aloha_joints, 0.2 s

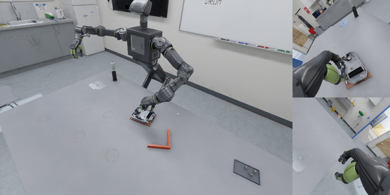R joints 69 81 -55 109 83 -68 13, 467 -378 243, 0 0 -100, 97 25 0, 37, tips 15 21 124, 24 73 125, 6 73 125, -10 40 66, -21 39 59. L joints 45 66 -40 69 111 -86 -79, 451 429 102, -3 -6 -100, -27 96 -5, 28, tips 15 -24 125, 24 -72 127, 6 -62 122, -10 -40 66, -21 -39 59. Torso joints 383. Base. Camera 945 834 714, -59 -50 -63, -66 75 2
[0.794, 1.144, -0.703, 1.204, 1.932, -1.503, -1.385, 0.29, 0.015, -0.024, 0.125, 0.024, -0.072, 0.127, 0.006, -0.062, 0.122, -0.010, -0.040, 0.066, -0.021, -0.039, 0.059, 1.197, 1.414, -0.963, 1.900, 1.455, -1.180, 0.225, 0.38, 0.015, 0.021, 0.124, 0.024, 0.073, 0.125, 0.006, 0.073, 0.125, -0.010, 0.040, 0.066, -0.021, 0.039, 0.059, 0.383, 0.000, 0.000, 0.000]

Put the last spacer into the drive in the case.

[0.794, 1.145, -0.703, 1.205, 1.931, -1.501, -1.383, 0.66, 0.015, 0.010, 0.123, 0.018, -0.104, 0.124, 0.006, -0.045, 0.082, -0.010, -0.040, 0.066, -0.021, -0.039, 0.059, 1.197, 1.414, -0.963, 1.900, 1.455, -1.180, 0.225, 0.38, 0.015, 0.020, 0.124, 0.023, 0.073, 0.126, 0.006, 0.073, 0.125, -0.010, 0.040, 0.066, -0.021, 0.040, 0.059, 0.383, 0.000, 0.000, 0.000]
